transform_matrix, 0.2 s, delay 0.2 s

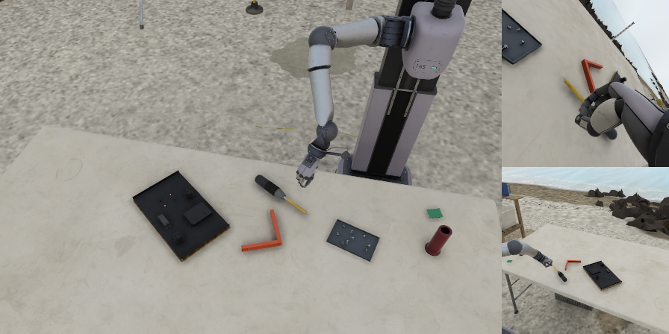R 549 -355 70, -1 0 -100, 86 -51 -1, 0, tips 15 35 90, 16 44 91, 6 37 57, -8 34 51. Base. Camera 1401 -355 1125, -64 -15 -76, -21 98 -1
matrix: 0.508 0.861 -0.008 0.549 0.861 -0.508 0.005 -0.355 0.000 -0.009 -1.000 0.070; gripper: 0.000; thumb: 0.015 0.035 0.090; index: 0.016 0.044 0.091; middle: 0.006 0.037 0.057; ring: -0.008 0.034 0.051
base: 0.000 0.000 0.000

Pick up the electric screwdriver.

matrix: 0.533 0.846 -0.004 0.552 0.846 -0.533 0.004 -0.457 0.001 -0.005 -1.000 0.073; middle: 0.006 0.037 0.058
